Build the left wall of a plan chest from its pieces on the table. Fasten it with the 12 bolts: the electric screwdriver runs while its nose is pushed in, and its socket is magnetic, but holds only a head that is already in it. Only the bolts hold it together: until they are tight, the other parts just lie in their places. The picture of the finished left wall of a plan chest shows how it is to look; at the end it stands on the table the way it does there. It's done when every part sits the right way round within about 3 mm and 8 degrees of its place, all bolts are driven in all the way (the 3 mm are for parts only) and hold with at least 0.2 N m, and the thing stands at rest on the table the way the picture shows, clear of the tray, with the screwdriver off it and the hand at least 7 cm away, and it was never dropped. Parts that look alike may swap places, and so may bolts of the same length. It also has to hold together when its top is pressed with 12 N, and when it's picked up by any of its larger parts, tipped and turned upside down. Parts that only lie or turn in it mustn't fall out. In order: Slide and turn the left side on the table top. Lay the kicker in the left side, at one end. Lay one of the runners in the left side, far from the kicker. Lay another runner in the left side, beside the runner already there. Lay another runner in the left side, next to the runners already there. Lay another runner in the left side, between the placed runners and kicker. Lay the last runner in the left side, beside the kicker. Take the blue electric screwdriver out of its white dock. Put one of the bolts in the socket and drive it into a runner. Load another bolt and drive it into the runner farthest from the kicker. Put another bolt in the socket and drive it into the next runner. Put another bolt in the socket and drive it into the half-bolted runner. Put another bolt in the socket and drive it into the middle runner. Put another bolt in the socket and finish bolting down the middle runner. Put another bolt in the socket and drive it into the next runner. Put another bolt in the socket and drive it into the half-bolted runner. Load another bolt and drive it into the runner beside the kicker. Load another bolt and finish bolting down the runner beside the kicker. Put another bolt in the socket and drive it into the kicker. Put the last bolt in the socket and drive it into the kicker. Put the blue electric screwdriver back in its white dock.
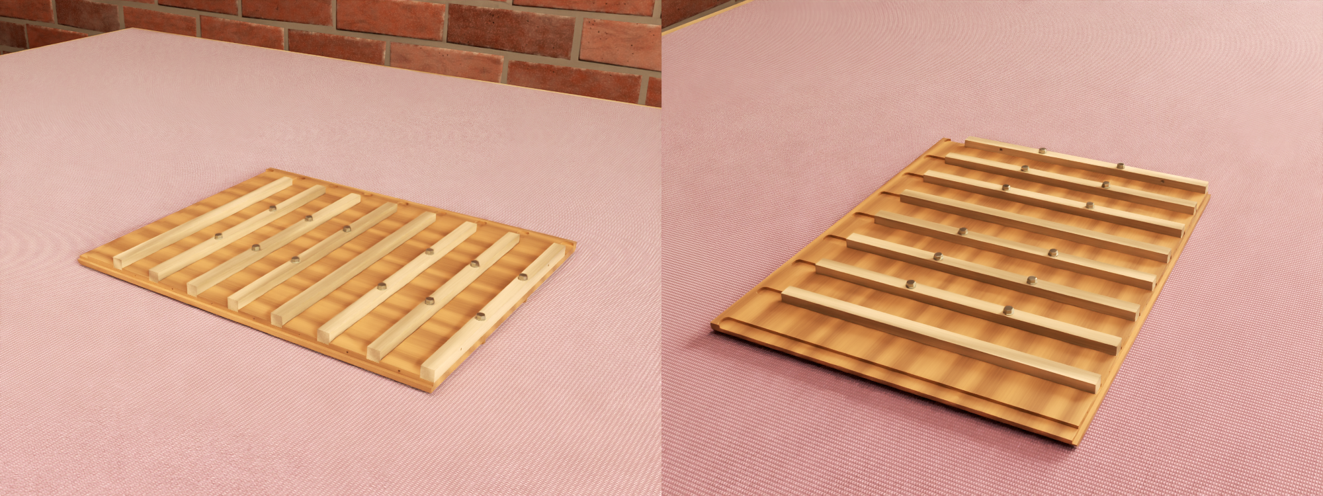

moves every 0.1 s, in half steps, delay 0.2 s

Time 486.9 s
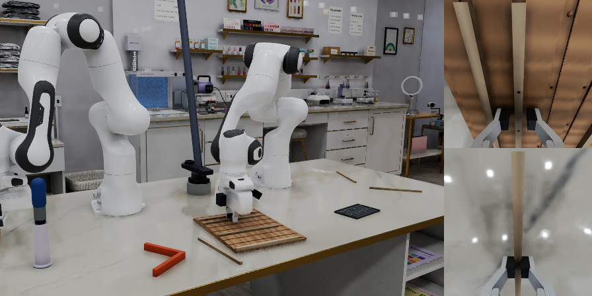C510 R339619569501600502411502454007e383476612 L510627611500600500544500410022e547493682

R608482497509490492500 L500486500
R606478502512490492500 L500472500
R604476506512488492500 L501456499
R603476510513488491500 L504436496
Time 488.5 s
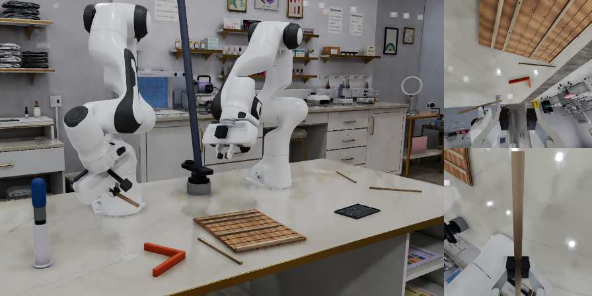C510 R423596580524584549439552440007e412465638 L500572608476584452578488439022e552470714

R562478509517494483500 L465470509491486516500
R563478508517494483500 L470476508492488515500
R563478505517494483500 L474478510492490512500
R573476510520494480500 L477480510494492511500
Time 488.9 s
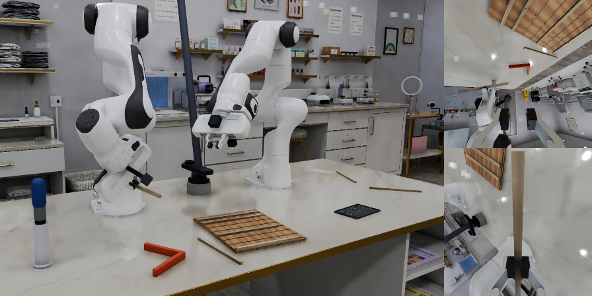C510 R437591583530574560449566444007e413465635 L493565610471577443586495449022e549469718

R590470516524492476500 L481482506494492508500
R602466524525492475500 L489490502496494504500
R605466527525494475500
R602468530525496475500 L501502499500498500500
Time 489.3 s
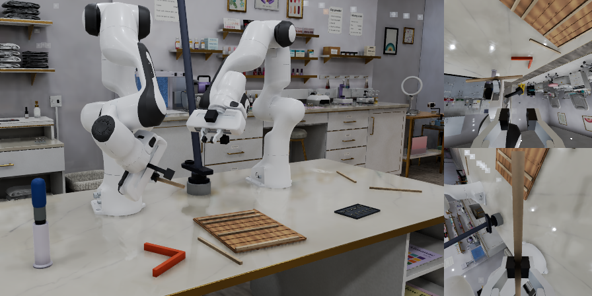C510 R453585586536560572463580452007e415466629 L489561612468571438589500454022e547468721

R593468532524496473500
R576474531520496477500
R555482523514500485500
R532490515509500492500
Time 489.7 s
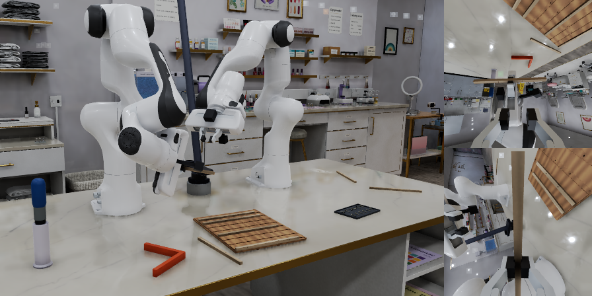C510 R473578593540540582480592465007e418468622 L488561612468571437589500455022e545469722

R514496504
R504500499500502497500
hold
hold
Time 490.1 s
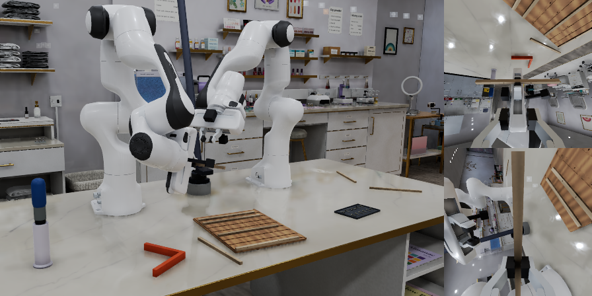C510 R479576595542533584485594470007e420468620 L488561612468571437589500455022e545469722

hold
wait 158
R497502497497498500500
R489510488489496499500
R480522478475494499500
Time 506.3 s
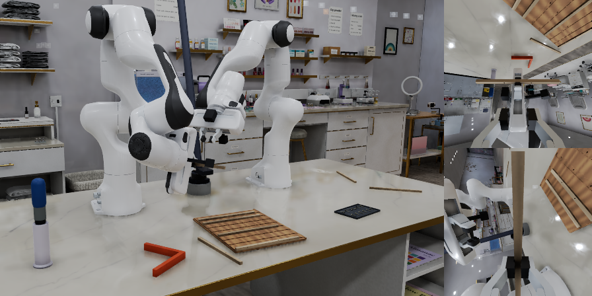C510 R479576595543534584485594470007e420468620 L488561612468571437589500455022e545469722

R464540463455488497500
R448552450439482498500
R437558444431476500500
R432558442429472502500
